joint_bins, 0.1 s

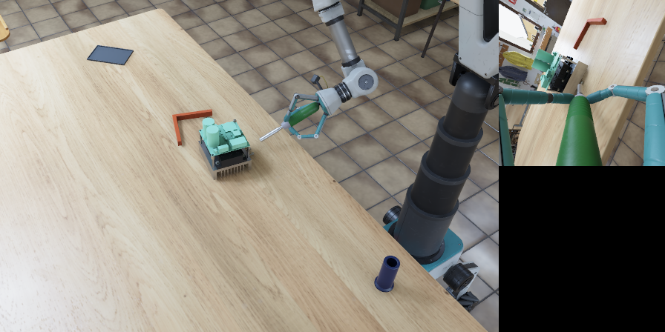R joints 33 65 -123 107 -53 -85 -33, 354 -369 58, 88 -22 -42, -41 12 -91, 22, tips 0 -19 165, 14 7 165, -16 8 166. Torso joints 488. Base. Camera 1096 591 1141, -38 -58 -72, -84 54 1

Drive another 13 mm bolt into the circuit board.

127 127 128 126 127 128 129 10 128 128 128 128 128 128 128 128 128 128 128 128 128
